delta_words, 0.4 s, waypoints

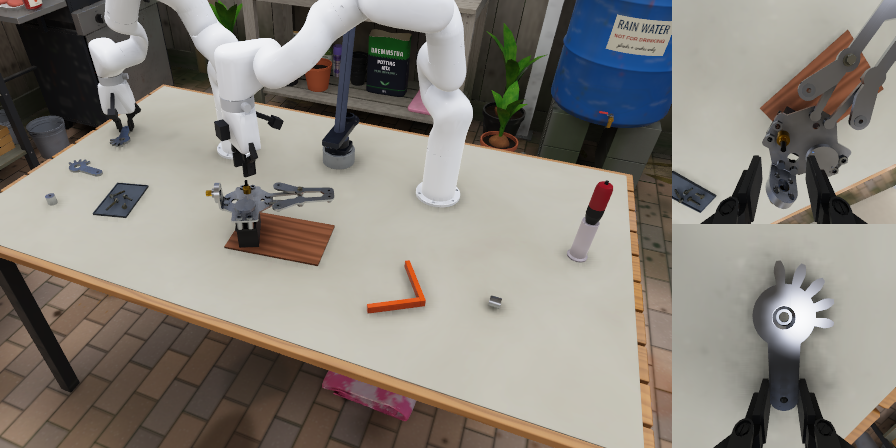R -714 855 1567, 2 100 -2, -99 1 -14, 27. L -221 684 1062, -1 100 -1, 55 0 -83, 44. Camera 881, 0 64 77, 100 0 0

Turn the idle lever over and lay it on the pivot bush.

R right 1 up 41 near 3 ccw 1 close 27 L left 1 up 2 tipaway 1 cw 1 tipleft 2
